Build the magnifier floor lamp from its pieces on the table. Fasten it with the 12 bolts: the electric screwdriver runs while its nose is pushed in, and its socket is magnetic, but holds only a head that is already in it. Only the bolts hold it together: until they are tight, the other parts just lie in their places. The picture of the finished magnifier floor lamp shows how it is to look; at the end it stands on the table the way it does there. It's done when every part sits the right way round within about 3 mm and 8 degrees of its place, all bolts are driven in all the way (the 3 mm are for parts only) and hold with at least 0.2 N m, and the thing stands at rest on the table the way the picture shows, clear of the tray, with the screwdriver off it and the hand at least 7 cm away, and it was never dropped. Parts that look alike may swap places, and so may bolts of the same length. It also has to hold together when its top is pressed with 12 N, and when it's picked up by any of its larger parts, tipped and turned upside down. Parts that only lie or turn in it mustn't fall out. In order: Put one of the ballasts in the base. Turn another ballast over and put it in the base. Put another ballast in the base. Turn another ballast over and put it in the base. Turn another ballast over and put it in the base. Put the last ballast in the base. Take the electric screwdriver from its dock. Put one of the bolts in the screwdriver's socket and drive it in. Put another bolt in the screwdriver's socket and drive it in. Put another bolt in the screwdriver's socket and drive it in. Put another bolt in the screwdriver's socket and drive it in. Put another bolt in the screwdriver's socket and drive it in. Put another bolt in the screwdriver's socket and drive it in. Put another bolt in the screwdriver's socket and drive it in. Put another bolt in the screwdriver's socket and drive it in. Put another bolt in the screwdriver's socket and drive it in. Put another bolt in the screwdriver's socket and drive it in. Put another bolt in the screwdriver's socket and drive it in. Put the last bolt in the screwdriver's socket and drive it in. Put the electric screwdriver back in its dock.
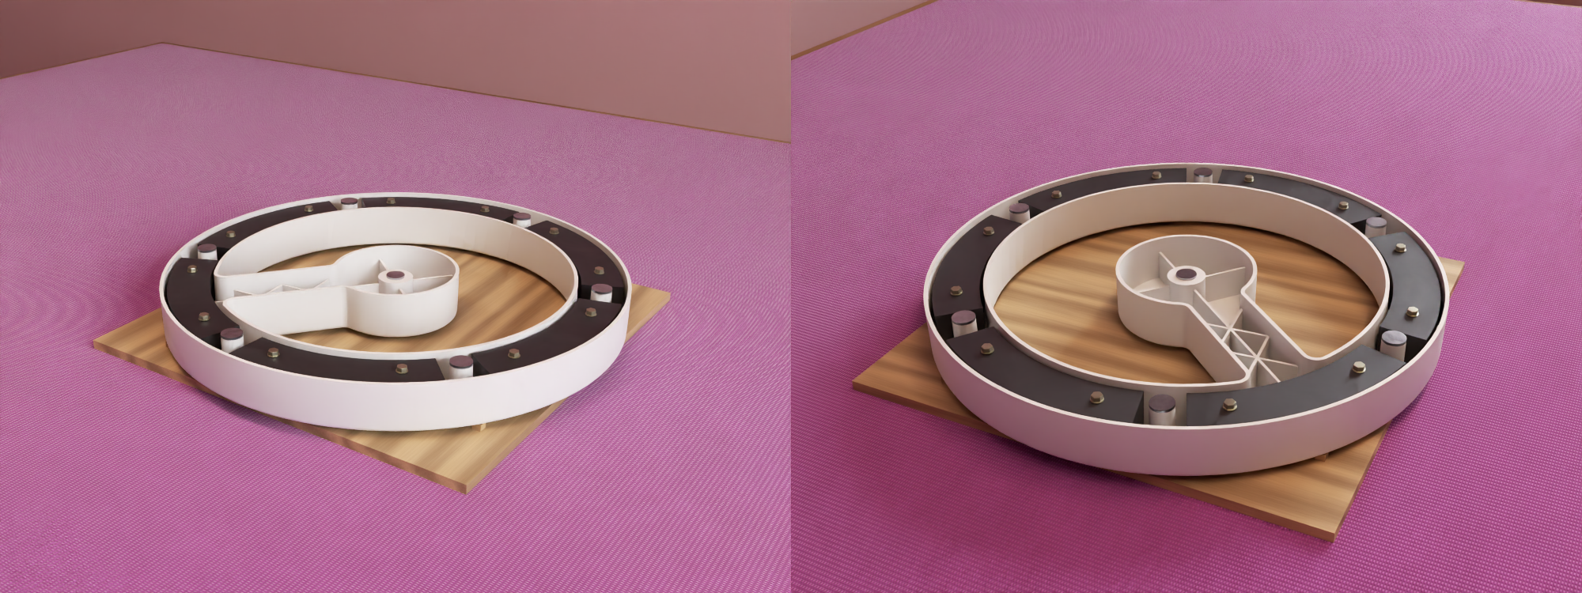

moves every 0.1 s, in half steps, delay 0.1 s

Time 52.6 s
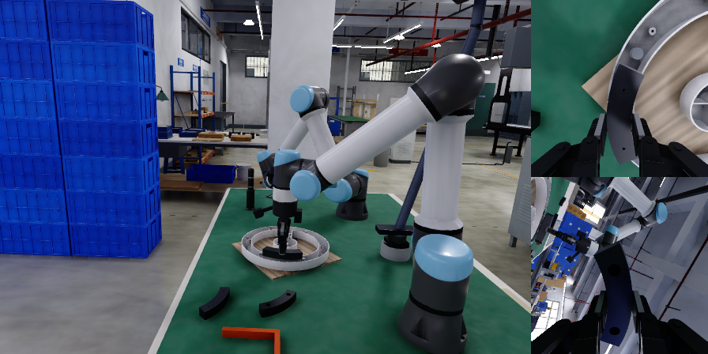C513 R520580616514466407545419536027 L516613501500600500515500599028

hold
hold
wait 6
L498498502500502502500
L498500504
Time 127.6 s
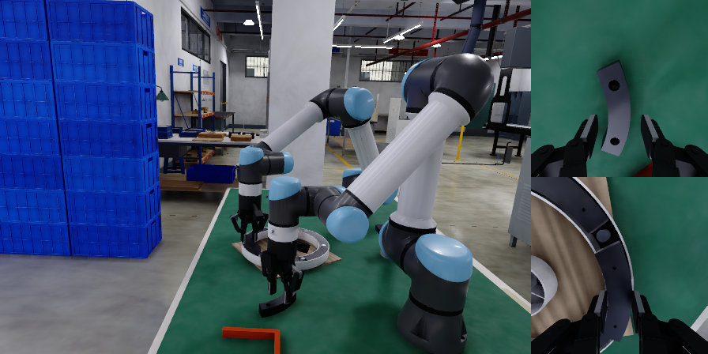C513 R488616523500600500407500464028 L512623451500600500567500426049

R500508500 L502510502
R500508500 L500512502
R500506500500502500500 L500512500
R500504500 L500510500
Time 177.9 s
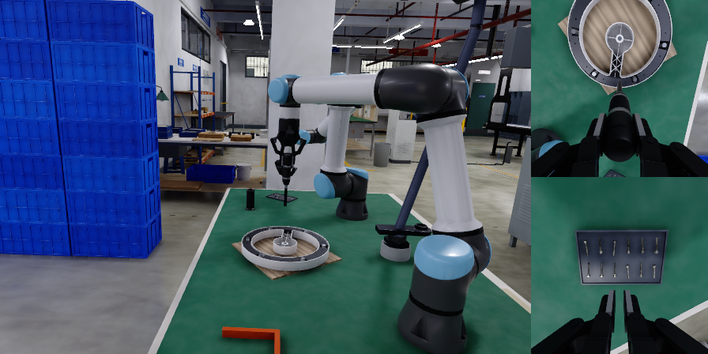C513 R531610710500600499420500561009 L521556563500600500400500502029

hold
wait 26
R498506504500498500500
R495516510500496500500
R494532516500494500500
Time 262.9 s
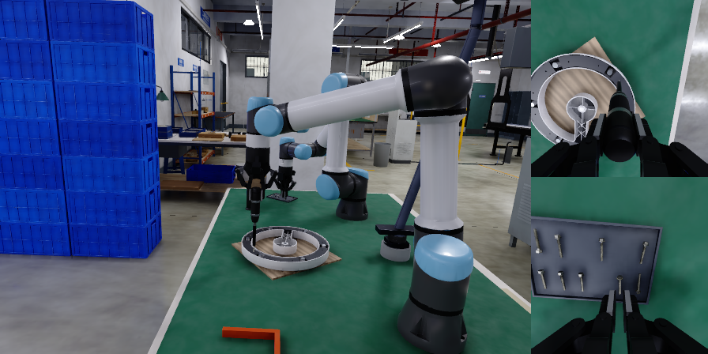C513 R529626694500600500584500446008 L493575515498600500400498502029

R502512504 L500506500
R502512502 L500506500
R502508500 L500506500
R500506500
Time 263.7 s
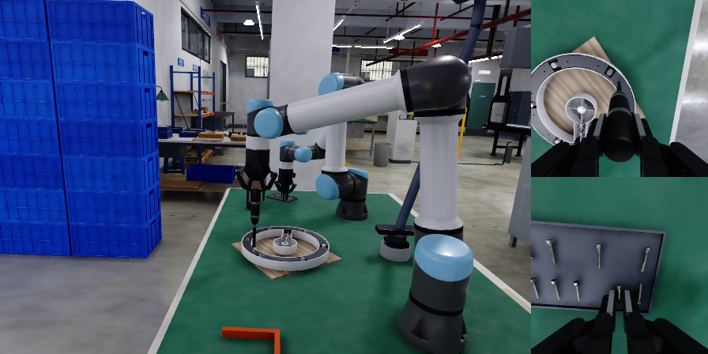C513 R529629694500600500584500446008 L493577515498600501400498502029

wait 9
R500500500500500500492
hold
hold
hold
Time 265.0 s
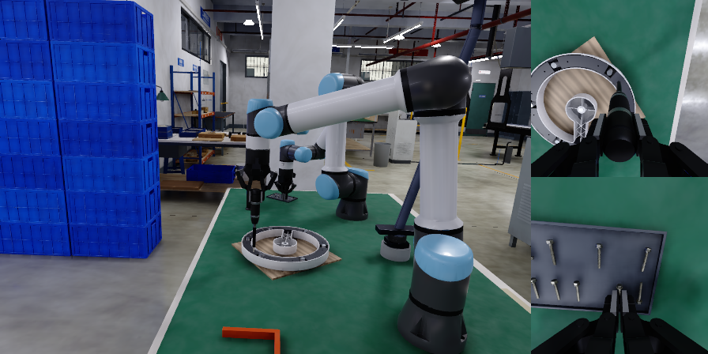C513 R529629694500600500584500446002 L493577515498600501400498502029

R500496500 L500500500
R500490500 L500502500
R500478498500502496500 L500504500
R503462494501506492500 L500506500
R503452486503510486500 L500508500
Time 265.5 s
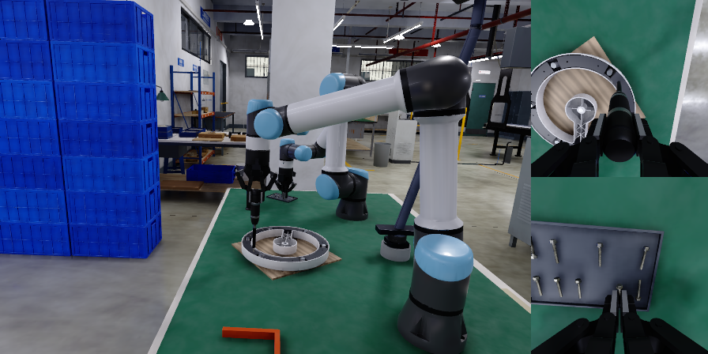C513 R529625694501600500584499445002 L493577515498600501400498502029

R507454469504514478500 L500508500
R513460449505520470500 L500508500
R519468431507522469500 L502504502
R522478420507522467500 L504502504
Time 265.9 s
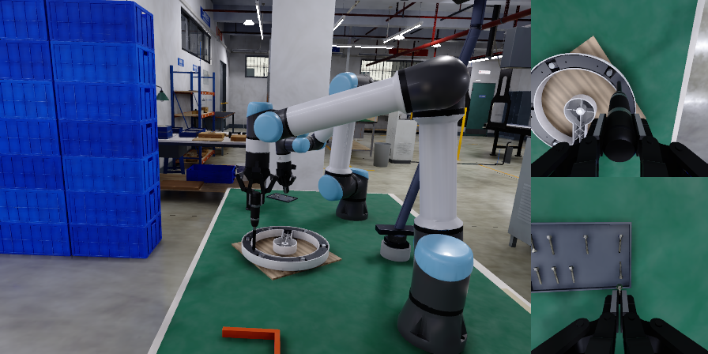C513 R531616686518598503575488435002 L493579515498600500400498502029

R522482416505522466500 L504502504
R520482414505522468500 L504502504
R521482412505524468500 L502504502
R522482414505524466500 L500504500
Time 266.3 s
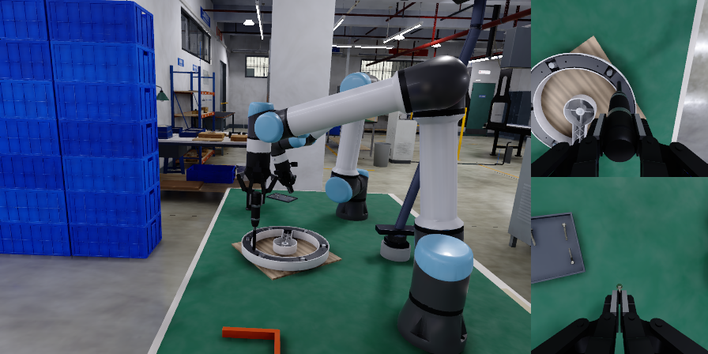C513 R536612667540592504560477423002 L494579516497600499400497502029

R523482412505524466500 L498506498
R521482412505524466500 L498508496
R521482412503524466500 L498510498
R521482412503524466500 L500510498
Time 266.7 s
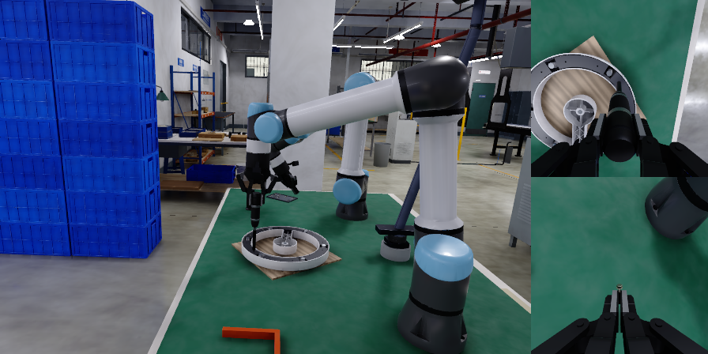C513 R540608649561579500540470413002 L493580515498600500400498502029

R521482412505524466500
R522482414505524468500 L500508498
R521482412505524468500
R521480410505524466500 L500508500
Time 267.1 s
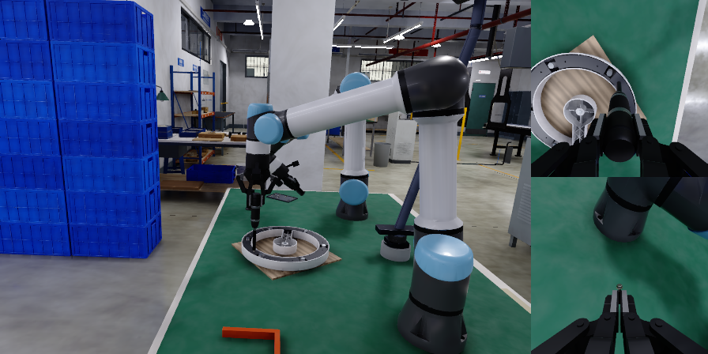C513 R545603630577564493517468407002 L493580515498600501400498502029

R521482412505524466500
R521482412505526466500 L500508500
R519480411505526466500
R519480411505526468500 L500508498
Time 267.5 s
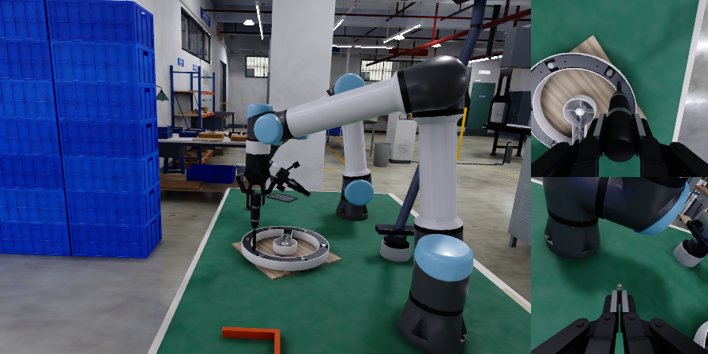C513 R549599611587545482495472404002 L493580515498600500400498502029

R519480409505526466500 L500510498
R519482409505526466500
R519482411505526466500
R519480411507526469500
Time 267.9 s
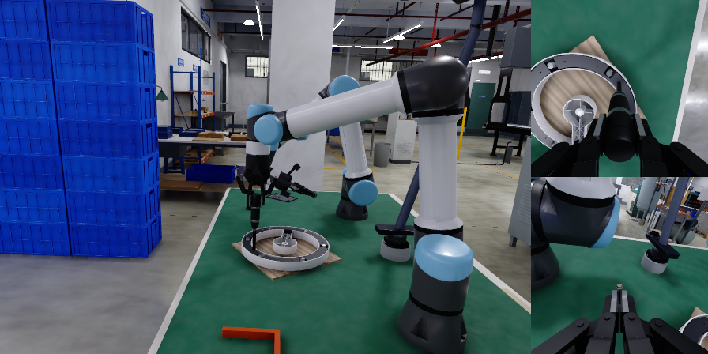C513 R553595594591528470475479405002 L493581515498600501400498502029

R517480411507526469500
R516482415505524468500
R513486427505522472500
R510490443504518478500
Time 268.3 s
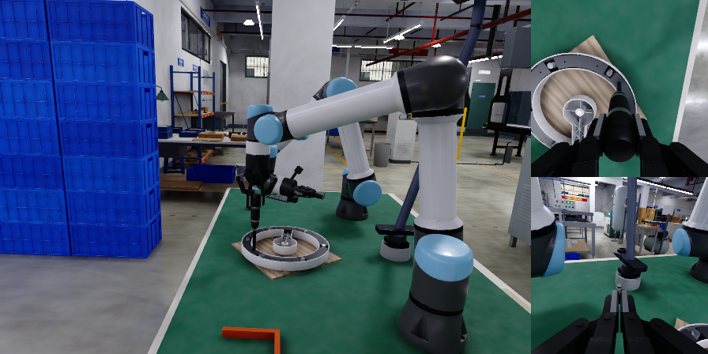C513 R558590573589507455455494411002 L493581515498600501400498502029

R505494464503512486500
R502496480
R501500492500504498500
hold
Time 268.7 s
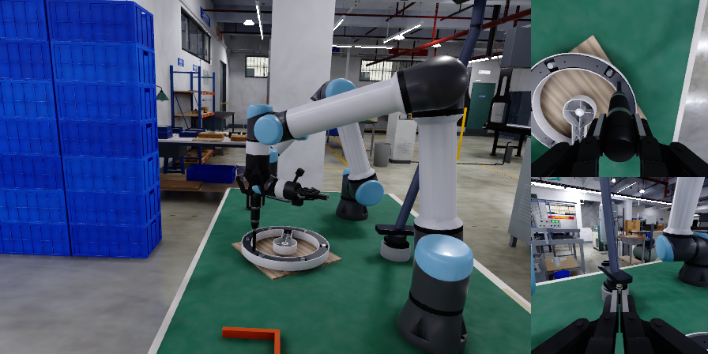C513 R559589566586500449449500414002 L493581515498600501400498502029

hold
hold
hold
hold
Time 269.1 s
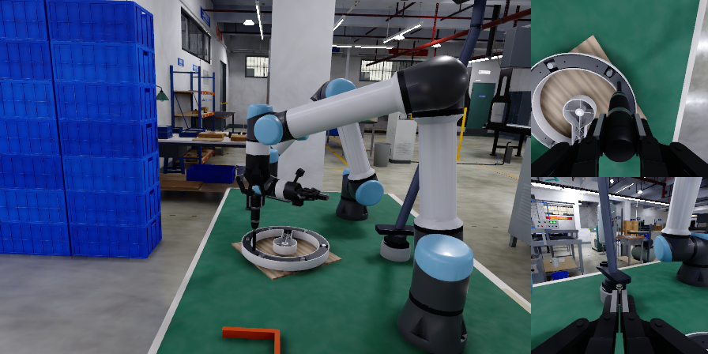C513 R559589566586500448448500414002 L493581515498600501400498502029

hold
hold
hold
L500508500
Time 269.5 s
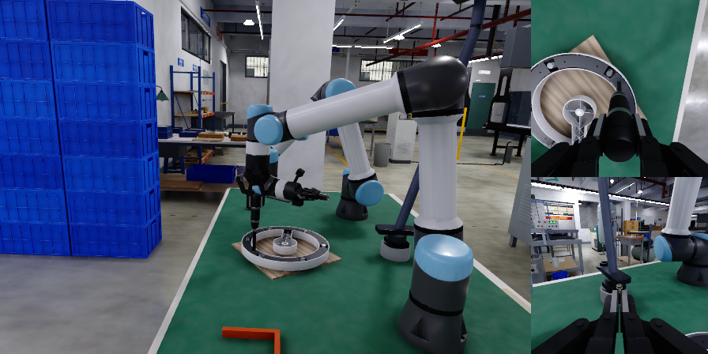C513 R559589566586500448448500414002 L493581515498600501400498502029

hold
hold
hold
L500508498
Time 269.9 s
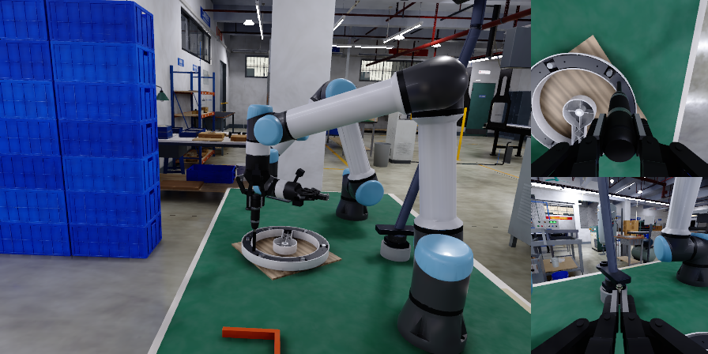C513 R559589566586500448448500414002 L493581515498600500400498502029

hold
hold
L500508500
hold
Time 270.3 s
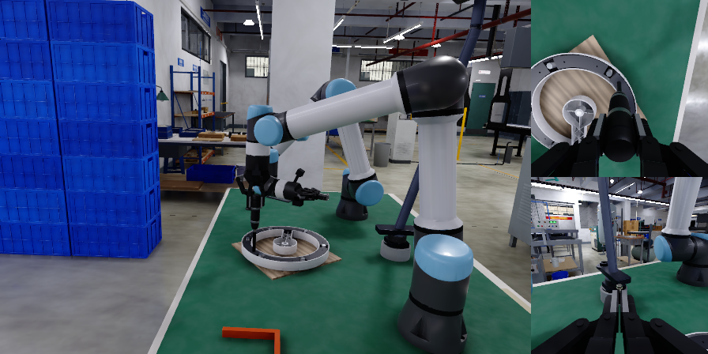C513 R559589566586500448448500414002 L493581515498600501400498502029

hold
L500508498
hold
hold
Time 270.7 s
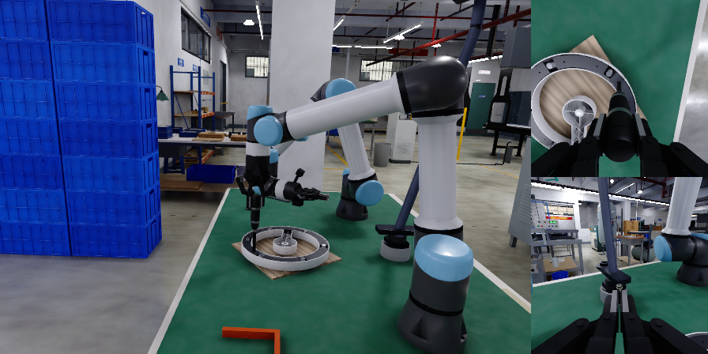C513 R559589566586500448448500414002 L493582515498600501400498502029

L500508500
hold
hold
L500510498
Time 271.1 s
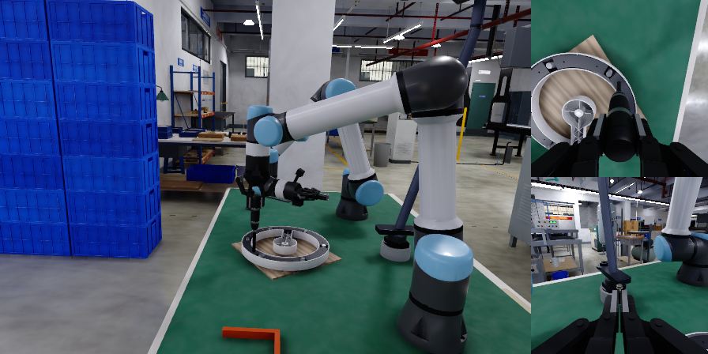C513 R559589566586500448448500414002 L493582515498600500400498501029

hold
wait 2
L500510500
hold
hold
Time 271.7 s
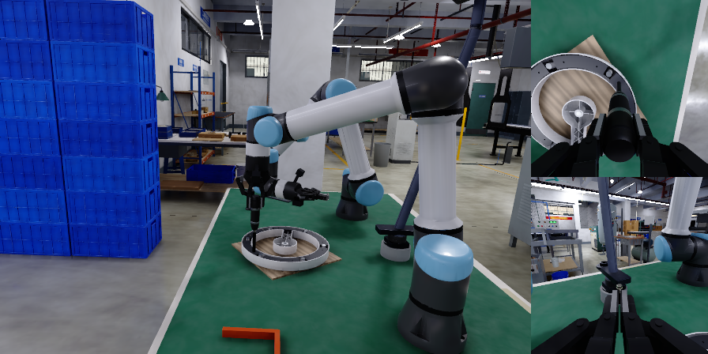C513 R559589566586500448448500414002 L493582515498600500400498502029

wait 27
L500508498
L500504498
R500500500500500500507 L500496498
L500486500
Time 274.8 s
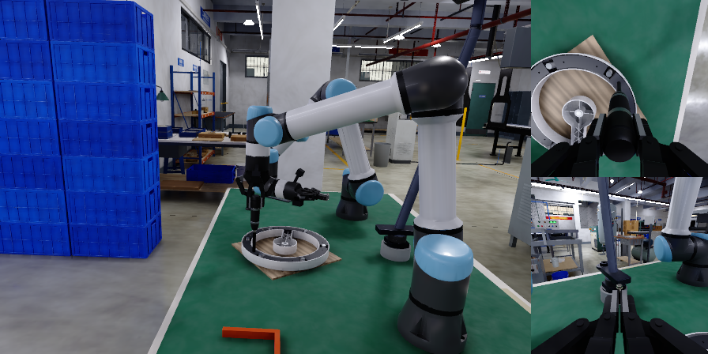C513 R559589566586500448448500414002 L493581515498600501400498502029

L508472505
L521452514
L538442528
L554444541
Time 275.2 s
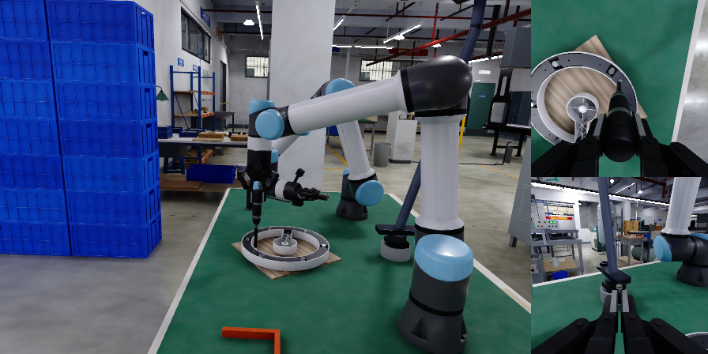C513 R559589566586500448448500414002 L496574517498600500400498502029

L565448551
L573450555
L575454555
L575454557
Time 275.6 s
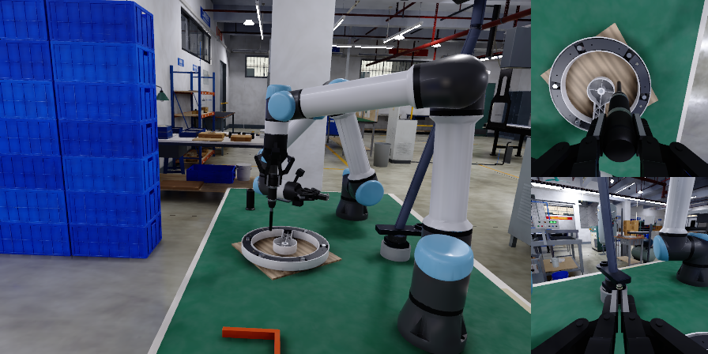C513 R559589566586500448448500414002 L511563528498600500400498502029

L575456557
L577460556
L581460556
L583454558
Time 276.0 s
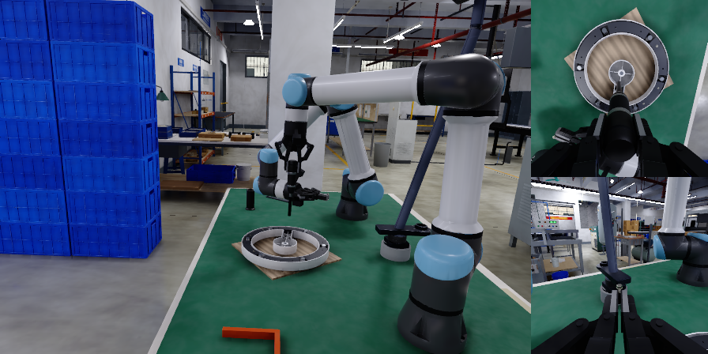C513 R559589566586500448448500414002 L528554540498600500400498502029

L583450558
L581450560
L578454562
L573458559
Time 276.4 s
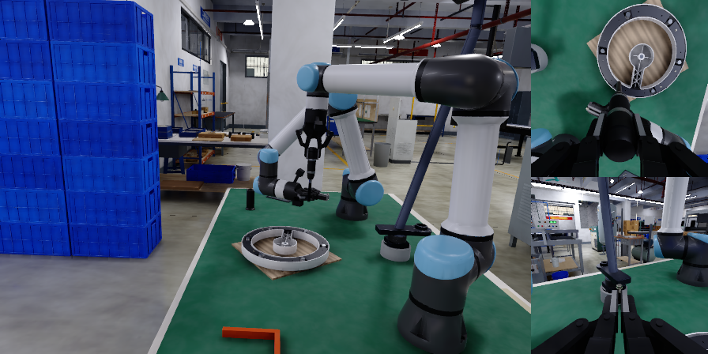C513 R559589566586500448448500414002 L546544553498600500400498502029

L565466552
L554482543
L537500532
L519514516
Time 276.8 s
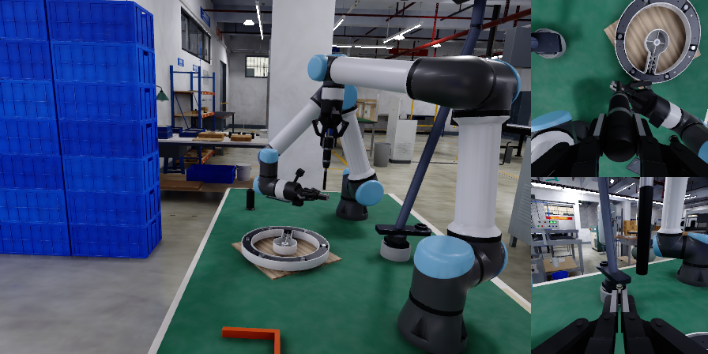C513 R559589566586500448448500414002 L559538563498600500400498502029

L507514507
L502508502
hold
L500500500
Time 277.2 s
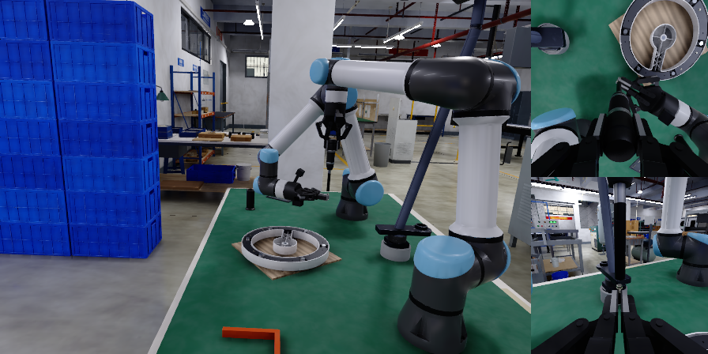C513 R559589566586500448448500414002 L561541565498600501400498502029

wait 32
L502500500
L502504500
L502508498
L500510498
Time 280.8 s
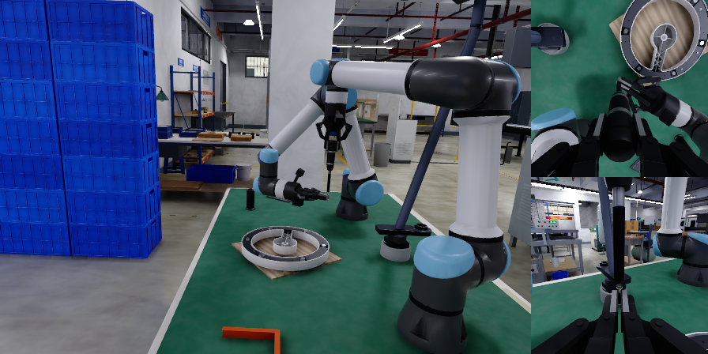C513 R559589566586500448448500414002 L561542565498600501400498502029

L500510500
L500512500
L500512500
L500512500500500498500
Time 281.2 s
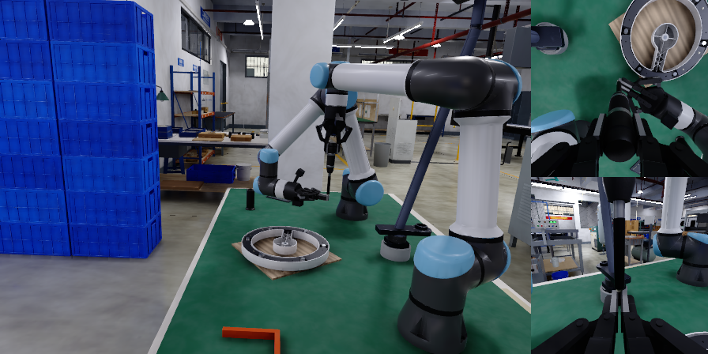C513 R559589566586500448448500414002 L561544565498600501400498502029

R500496500
hold
hold
L502502500
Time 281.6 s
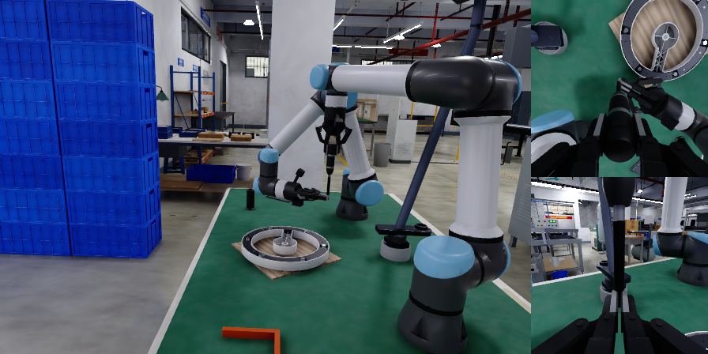C513 R559589566586501448448500414002 L561545565498600501400498502029

L502500500
L502498500
L500498500
hold
